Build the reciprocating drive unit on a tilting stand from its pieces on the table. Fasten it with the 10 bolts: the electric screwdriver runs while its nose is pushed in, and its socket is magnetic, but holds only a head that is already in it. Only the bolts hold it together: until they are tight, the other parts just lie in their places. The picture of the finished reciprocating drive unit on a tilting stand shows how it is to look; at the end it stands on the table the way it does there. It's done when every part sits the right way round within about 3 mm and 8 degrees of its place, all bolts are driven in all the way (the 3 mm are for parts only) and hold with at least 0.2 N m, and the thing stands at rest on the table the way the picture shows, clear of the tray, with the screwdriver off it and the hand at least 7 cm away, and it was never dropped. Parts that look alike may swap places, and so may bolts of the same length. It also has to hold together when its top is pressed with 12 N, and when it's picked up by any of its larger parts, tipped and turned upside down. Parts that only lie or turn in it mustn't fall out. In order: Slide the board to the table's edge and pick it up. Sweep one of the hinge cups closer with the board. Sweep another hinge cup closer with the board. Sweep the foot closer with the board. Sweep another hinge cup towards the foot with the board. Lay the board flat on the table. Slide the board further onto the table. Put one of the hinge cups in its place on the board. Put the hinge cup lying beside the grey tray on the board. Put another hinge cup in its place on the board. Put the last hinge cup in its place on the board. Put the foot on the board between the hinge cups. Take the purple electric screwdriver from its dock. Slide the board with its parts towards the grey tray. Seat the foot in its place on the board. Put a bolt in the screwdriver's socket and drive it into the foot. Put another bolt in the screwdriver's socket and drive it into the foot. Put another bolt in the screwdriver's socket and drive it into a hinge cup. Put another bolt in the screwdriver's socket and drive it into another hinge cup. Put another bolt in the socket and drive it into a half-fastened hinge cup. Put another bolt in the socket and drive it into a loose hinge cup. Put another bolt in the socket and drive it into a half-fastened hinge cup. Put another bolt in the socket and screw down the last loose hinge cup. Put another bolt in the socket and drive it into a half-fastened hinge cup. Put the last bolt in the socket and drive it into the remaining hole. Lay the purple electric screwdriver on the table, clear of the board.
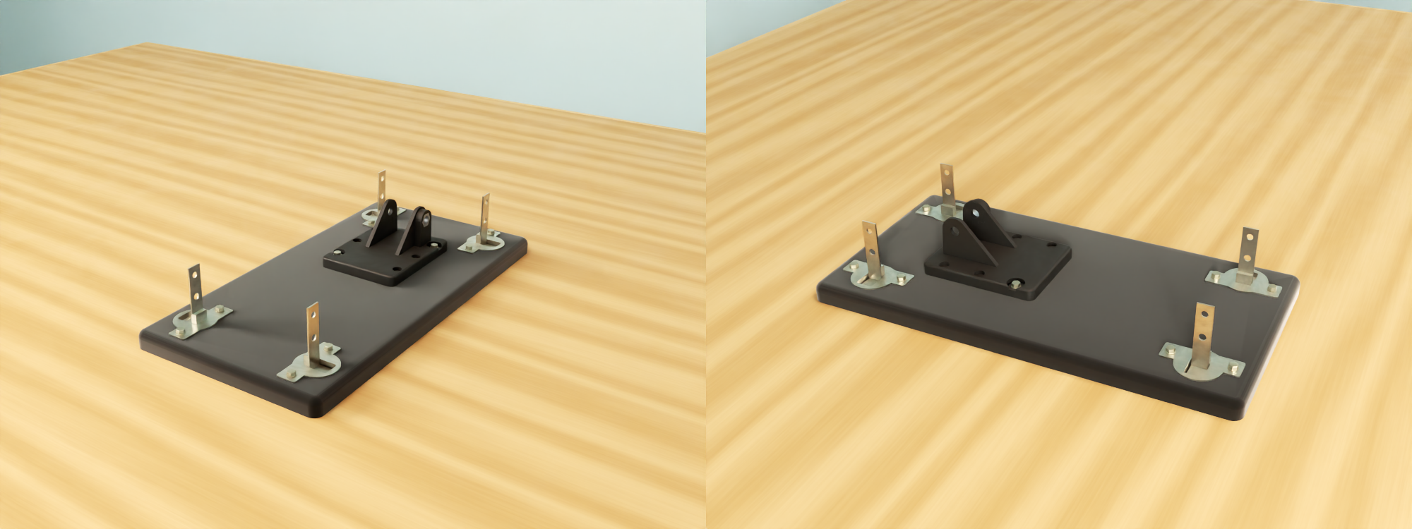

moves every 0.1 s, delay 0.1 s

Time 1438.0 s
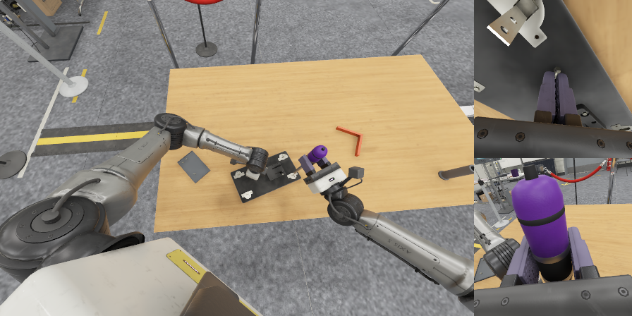C569 R556617299457497590590499543036e622579202 L521686303505600498545500589002e443620322 E534568

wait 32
L500499500
L500497500
L500490500
L500483500500499500500
L500479501499496499500
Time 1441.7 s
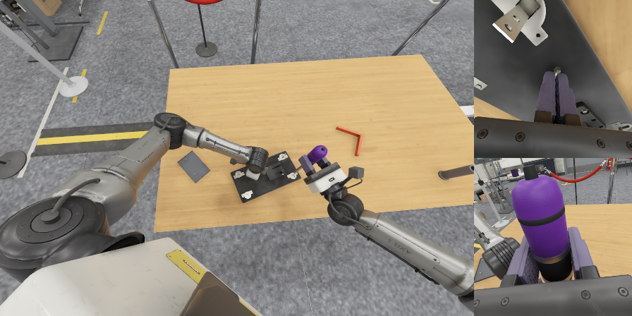C569 R556617299457497590590499543036e622579202 L521683302505600498545500589002e442618323 E534568

L501479501498491497500
L502483501496482494500
L503489502494473491500
L503494503491467490500
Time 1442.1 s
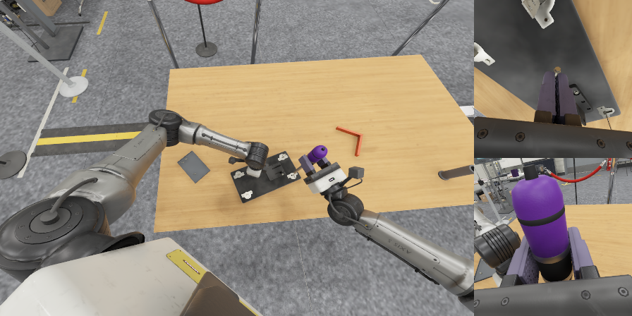C569 R556617299457497590590499543036e622579201 L522675303512599495526501597002e437618324 E534568

L502498504489464489500
L502499504487464489500
L502499503485464489500
R499499501 L503498503483464490500e478512488
